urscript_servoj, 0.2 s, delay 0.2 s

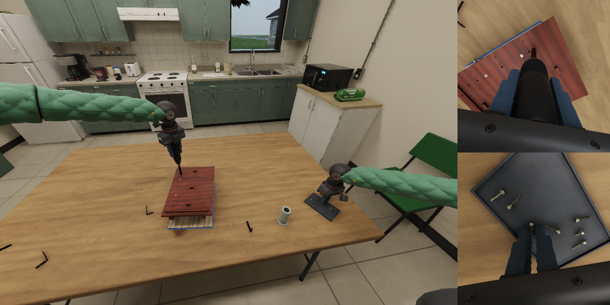R joints 53 82 -80 107 -104 65 -157, 585 -600 777, 0 0 -100, -8 100 0, 8. L joints 108 35 -117 99 -78 72 99, 808 137 1025, 0 1 -100, 64 -76 0, 36. Torso joints 717. Base. Camera 149 -18 1491, 79 -13 -60, -16 -99 0
servoj([0.9225, 1.4356, -1.4035, 1.8701, -1.8096, 1.1405, -2.7384]) # right
rq_move(236) # right
servoj([1.8781, 0.6099, -2.0459, 1.7206, -1.3642, 1.2484, 1.7206]) # left
rq_move(172) # left
set_torso([0.717])
set_base([0.000, 0.000, 0.0000])

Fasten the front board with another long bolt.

servoj([0.9212, 1.4338, -1.4041, 1.8672, -1.8099, 1.1395, -2.7392]) # right
rq_move(234) # right
servoj([1.8673, 0.6095, -2.0484, 1.7189, -1.3728, 1.2379, 1.7214]) # left
rq_move(255) # left
set_base([0.000, 0.000, -0.0002])
